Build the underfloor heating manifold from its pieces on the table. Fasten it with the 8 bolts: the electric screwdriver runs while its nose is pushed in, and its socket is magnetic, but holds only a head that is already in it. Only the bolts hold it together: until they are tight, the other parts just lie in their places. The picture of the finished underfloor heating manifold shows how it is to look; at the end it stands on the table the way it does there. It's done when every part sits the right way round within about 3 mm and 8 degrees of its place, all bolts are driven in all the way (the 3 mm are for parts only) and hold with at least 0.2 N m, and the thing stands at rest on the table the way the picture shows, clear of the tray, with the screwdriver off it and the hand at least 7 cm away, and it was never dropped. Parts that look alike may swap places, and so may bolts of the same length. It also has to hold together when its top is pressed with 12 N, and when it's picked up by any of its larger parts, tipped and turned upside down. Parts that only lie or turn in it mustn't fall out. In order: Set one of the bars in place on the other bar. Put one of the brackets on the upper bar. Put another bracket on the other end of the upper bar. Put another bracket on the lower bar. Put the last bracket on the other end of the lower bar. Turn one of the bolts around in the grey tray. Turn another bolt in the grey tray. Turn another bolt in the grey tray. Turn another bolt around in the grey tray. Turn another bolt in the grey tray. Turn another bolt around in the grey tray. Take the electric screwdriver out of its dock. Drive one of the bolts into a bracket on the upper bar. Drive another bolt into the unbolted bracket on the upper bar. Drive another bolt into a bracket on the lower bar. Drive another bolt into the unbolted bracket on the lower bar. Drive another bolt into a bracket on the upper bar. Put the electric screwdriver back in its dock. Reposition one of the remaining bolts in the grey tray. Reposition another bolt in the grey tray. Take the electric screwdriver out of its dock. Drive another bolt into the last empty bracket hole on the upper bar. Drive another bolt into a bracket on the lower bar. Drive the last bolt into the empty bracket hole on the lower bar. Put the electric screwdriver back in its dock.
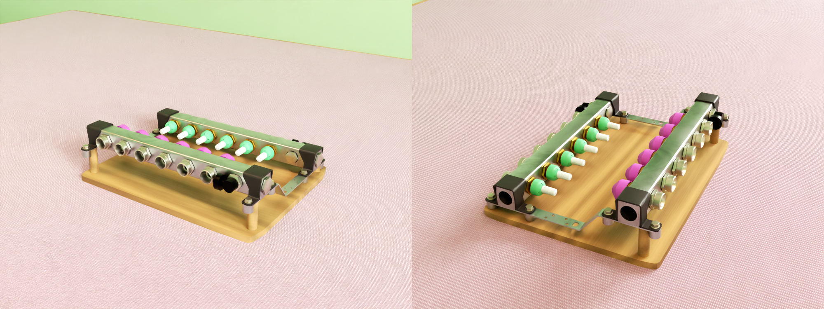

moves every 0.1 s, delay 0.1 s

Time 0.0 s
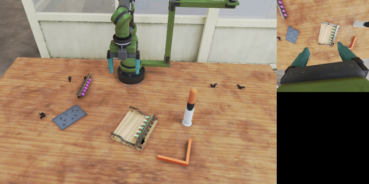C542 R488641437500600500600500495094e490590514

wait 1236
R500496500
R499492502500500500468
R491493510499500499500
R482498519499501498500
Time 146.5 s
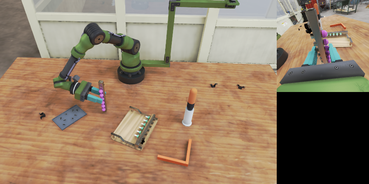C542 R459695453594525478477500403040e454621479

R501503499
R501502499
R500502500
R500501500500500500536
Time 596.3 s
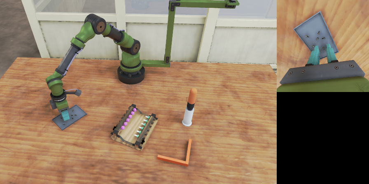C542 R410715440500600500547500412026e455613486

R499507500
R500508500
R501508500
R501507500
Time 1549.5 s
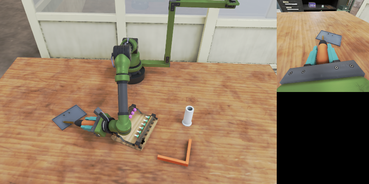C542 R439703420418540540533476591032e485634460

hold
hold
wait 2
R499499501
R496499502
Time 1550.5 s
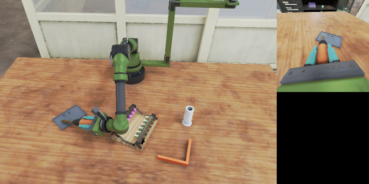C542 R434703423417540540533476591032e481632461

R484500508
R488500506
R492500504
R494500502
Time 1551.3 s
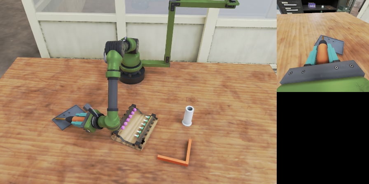C542 R428703426418540540533476592032e477630463

R499500501
hold
R500500500
R503499499
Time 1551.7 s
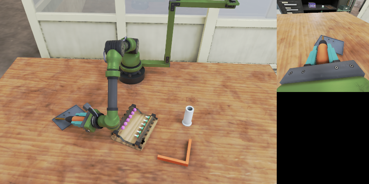C542 R428703426418540540532476592032e477630463

R508496496
R512493493
R512492493
R510493494
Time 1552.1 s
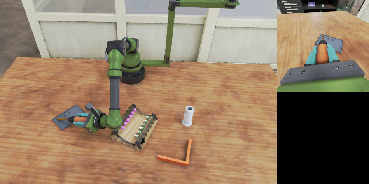C542 R432701424418541540532476592032e479630462

R507495496
hold
hold
hold
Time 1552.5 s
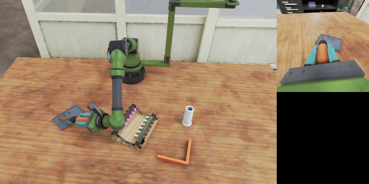C542 R433700423418541540532476592032e481629462

hold
hold
hold
hold
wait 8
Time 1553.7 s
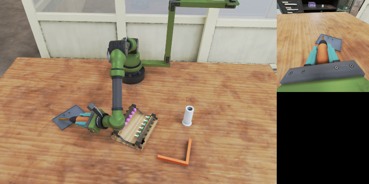C542 R433700423418541540532476592032e481629462

hold
hold
hold
hold
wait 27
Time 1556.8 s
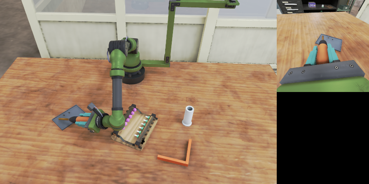C542 R433700423418541540532476592032e481629462

hold
hold
hold
hold
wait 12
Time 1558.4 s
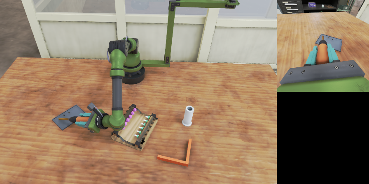C542 R433700423418541540532476592032e481629462

hold
hold
hold
hold
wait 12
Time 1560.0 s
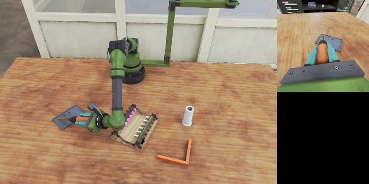C542 R433700423418541540532476592032e481629462

hold
hold
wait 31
R501495500
R503488499499500500500
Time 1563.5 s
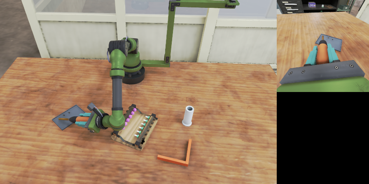C542 R433700423418541540532476592032e481629462

R509479497494500496500
R516471494489500492500
R524465491484501487500
R531464489480502483500e491466530
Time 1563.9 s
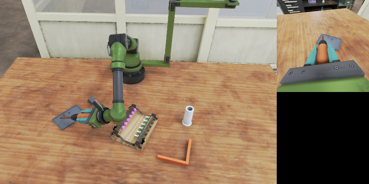C542 R438690421422552534531484594032e480618470

R537465487478504480500
R539466486479505478500
R541469486481506476500
R542472487483508475500
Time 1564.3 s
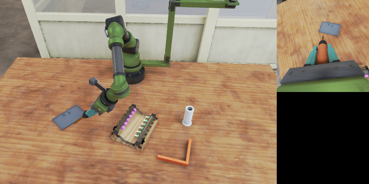C542 R454675415445582517535504594032e477607481

R542474487486509474500
R541477488488509473500
R536484489491509475500
R531492491495508479500
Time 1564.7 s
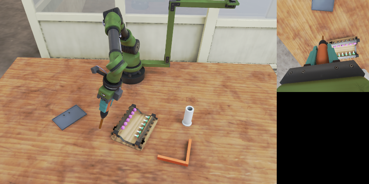C542 R474664410487599502550505586032e474604486

R520501494498505486500
R509506498499502494500
R503506500
hold
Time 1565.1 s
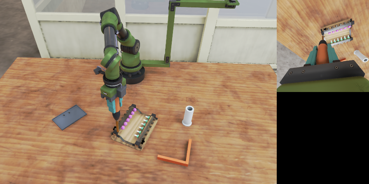C542 R479666408500600500555500584032e472605485

hold
hold
R499499500500500499500
hold
R500499500
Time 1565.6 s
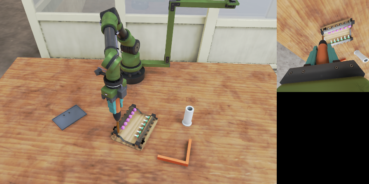C542 R479666408500600500555500584032e472605485

hold
hold
hold
hold
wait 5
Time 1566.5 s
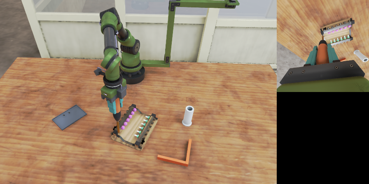C542 R479666408500600500555500584032e472605485

hold
hold
hold
hold
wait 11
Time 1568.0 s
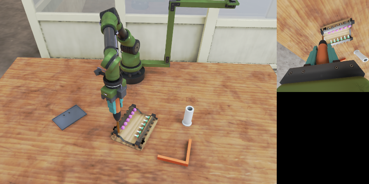C542 R479666408500600500555500584032e472605485

hold
hold
hold
hold
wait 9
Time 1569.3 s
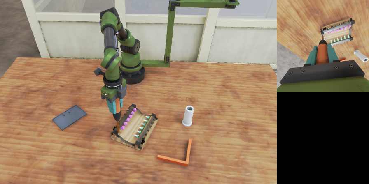C542 R479666408500600500555500584032e472605485

hold
hold
hold
hold
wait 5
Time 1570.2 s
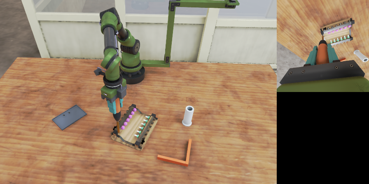C542 R479666408500600500555500584032e472605485

hold
hold
hold
hold
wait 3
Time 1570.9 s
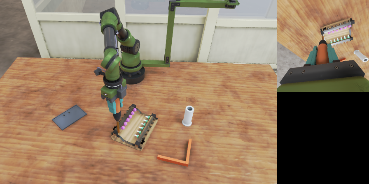C542 R479666408500600500555500584032e472605485

hold
hold
hold
hold
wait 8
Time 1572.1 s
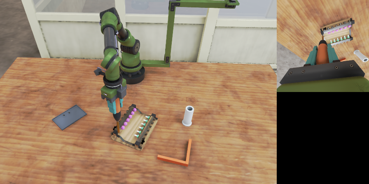C542 R479666408500600500555500584032e472605485

hold
hold
hold
hold
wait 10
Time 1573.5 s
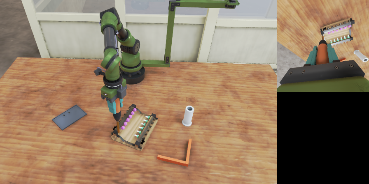C542 R479666408500600500555500584032e472605485

hold
hold
hold
hold
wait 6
